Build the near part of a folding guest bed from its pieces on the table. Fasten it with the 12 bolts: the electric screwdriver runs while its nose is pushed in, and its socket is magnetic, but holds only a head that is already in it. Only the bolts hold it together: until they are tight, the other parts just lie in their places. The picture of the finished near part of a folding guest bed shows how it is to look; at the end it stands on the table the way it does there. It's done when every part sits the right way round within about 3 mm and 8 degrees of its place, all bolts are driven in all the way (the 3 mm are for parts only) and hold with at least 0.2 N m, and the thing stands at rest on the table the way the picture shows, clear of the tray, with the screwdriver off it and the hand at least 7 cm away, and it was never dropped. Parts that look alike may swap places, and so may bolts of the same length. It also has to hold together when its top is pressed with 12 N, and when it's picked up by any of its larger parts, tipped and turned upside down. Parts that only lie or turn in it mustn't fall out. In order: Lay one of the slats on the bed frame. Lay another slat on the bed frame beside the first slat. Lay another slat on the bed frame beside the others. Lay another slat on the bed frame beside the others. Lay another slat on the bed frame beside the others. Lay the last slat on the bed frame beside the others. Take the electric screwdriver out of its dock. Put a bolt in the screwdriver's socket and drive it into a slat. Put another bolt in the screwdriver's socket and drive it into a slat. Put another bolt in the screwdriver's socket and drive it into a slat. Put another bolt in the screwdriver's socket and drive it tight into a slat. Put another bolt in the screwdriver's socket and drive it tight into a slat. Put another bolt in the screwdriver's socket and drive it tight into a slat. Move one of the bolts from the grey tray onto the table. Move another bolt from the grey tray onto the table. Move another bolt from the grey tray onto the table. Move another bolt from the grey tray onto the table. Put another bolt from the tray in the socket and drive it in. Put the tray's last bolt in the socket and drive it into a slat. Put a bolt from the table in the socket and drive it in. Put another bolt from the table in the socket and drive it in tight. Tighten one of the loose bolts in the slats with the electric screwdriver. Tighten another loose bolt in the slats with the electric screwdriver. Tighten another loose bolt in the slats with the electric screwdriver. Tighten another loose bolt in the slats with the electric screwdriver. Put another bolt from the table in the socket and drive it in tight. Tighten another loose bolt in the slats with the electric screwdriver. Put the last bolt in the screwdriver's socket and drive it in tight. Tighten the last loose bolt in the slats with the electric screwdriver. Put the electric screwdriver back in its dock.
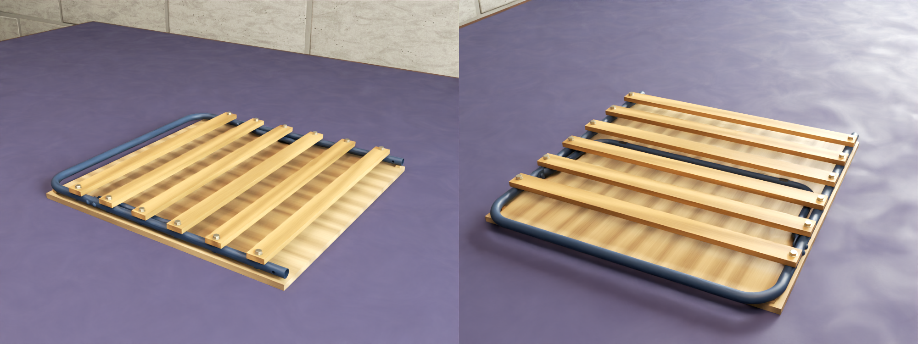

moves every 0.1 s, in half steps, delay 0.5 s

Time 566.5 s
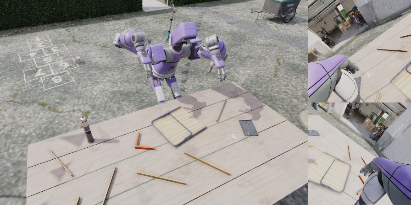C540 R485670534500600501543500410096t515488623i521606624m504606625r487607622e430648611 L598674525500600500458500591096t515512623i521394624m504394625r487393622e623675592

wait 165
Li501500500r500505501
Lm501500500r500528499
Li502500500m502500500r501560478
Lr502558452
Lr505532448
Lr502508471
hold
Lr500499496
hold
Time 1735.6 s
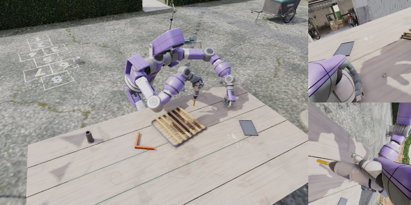C540 R584709529562564454539527588000t571593579i521535582m505537572r488543547e498707490 L641760546471595489466501594000t518460605i519446607m507456566r490458558e611689634

Lm500500501
hold
hold
hold
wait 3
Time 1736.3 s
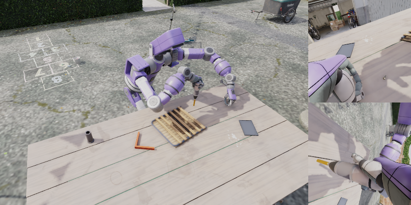C540 R584709529562564454539527588000t571593579i521535582m505537572r488543547e498707490 L641759546471595489466501594000t518460605i519446607m507456568r490458560e611688634

hold
hold
hold
hold
Lt501499500
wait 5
R494492496503498501500 L496492502502502499500
R485476487504492498500 L487472506502508495500
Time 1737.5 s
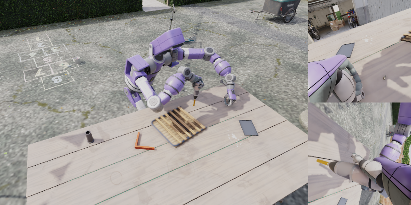C540 R584709529562564454539527588000t571593579i521535582m505537572r488543547e498707490 L641759546471595489466501594000t518460606i519446607m507456568r490458560e611688634

R476462472507486497500 L477454511503518488500
R473460453511476495500 L462446518504528480500
R485466436515468495500 L450446521506538475500
R510478424517464494500 L443454520503546470500
R536492423518464491500 L442466517502550466500
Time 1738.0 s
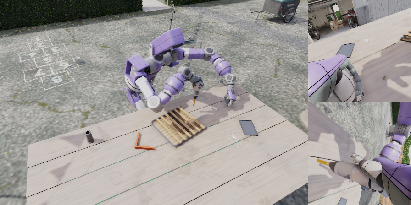C540 R583708529562564455538526589000t571593579i521535582m505537572r488543547e496706489 L640758547472595490467500595000t518460606i519446607m507456568r490458560e611687635

R560506430516468492500 L442478514500552467500
R572516441514472496500 L445484511495552467500
R576526455510478498500 L446490508492550469500
R570536466505484497500 L448492503489550468500
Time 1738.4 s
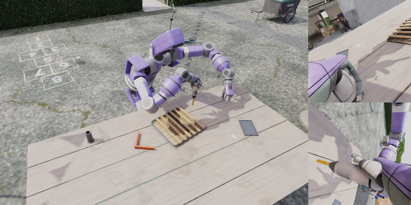C540 R580701519572564473521517596000t571593579i521535582m505537572r488543547e488706486 L632747551486599497489501599000t518460606i519447607m507456568r490458560e610681643

R556546478504490498500 L450496497487552468500e494500516
R538552491502494499500 L453500494484550470500
R521556501 L455502490480552472500
R510552506 L461506488477550475500
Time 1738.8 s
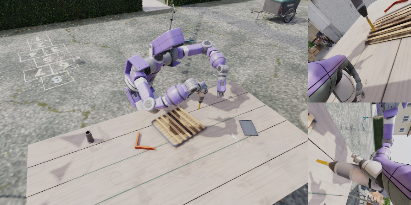C540 R593703506579562498499505600000t571593579i521535582m505537572r488543547e498707490 L621742554511599495527502596000t518460606i519447607m507456568r490458560e608680650

R503544507 L465506481474552477500
R501536506 L466510476472552478500
R499524503 L473514471469550482500
R498516501 L475518466468552484500
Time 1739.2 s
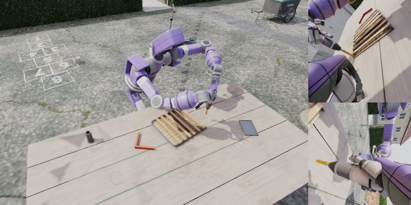C540 R604713502580560507491501600000t571593579i521535582m505537572r488543547e505708495 L611742552529593477561501579000t518460606i519447607m507456568r490458560e607681653

L477520462467552487500
R498500501 L481524456465552488500
L486530451465550492500
L488538446467546496500
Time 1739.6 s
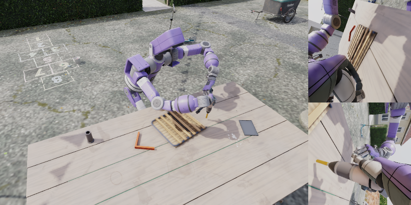C540 R605722503580560506491502600000t571593579i521535582m505537572r488543547e505712496 L604743547529581449586501551000t518460606i519447607m507456568r490458560e607686653

L491548444470540497500
L492552446477532498500e500554420
L494548450486520498500
L495538456493510499500
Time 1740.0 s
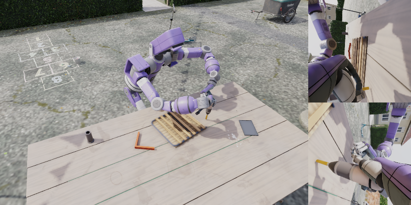C540 R605724503580560506491502600000t571593579i521535582m505537572r488543547e504713496 L599747537511563423599501516000t518460606i519447607m507456568r490458560e609696644

L494530465
L495522476
L497516484
L498510492
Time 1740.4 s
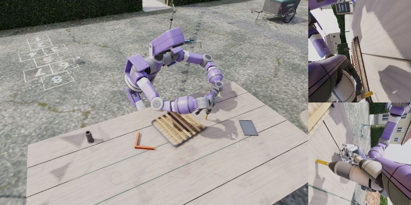C540 R605724503580560506491502600000t571593579i521535582m505537572r488543547e504713496 L596756525489547413599501488000t518460606i519447607m507456568r490458560e608708628

hold
L500502500t499498500
hold
L500500500
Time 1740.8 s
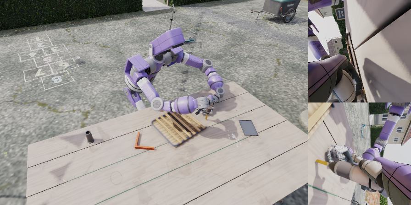C540 R605724503580560506491502600000t571593579i521535582m505537572r488543547e504713496 L595762519487546412599500485000t518460606i519447607m507456568r490458560e607712621

Lt500499499
hold
hold
L500502500i500502498
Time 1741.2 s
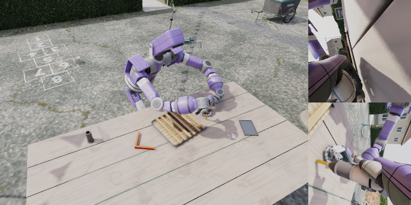C540 R605724503580560506491502600000t571593579i521535582m505537572r488543547e504713496 L595763518487546412599500486000t518459606i519446608m507456568r490458560e607712620

hold
L500504500
hold
L498502501
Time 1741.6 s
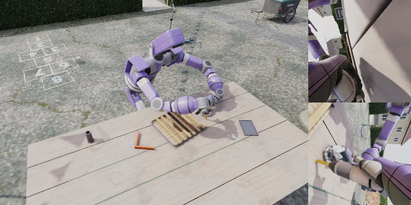C540 R605724503580560506491502600000t571593579i521535582m505537572r488543547e504713496 L595763518487546412599500486000t518459606i519446608m507456568r490458560e607712621

L498502501
L500504500498502501500
Li500502499
L500504500500500500500
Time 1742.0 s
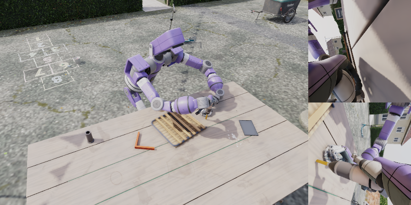C540 R605724503580560506491502600000t571593579i521535582m505537572r488543547e504713496 L595764518487546412599500486000t518459606i519446607m507456568r490458560e607712620

L500500500
hold
hold
hold
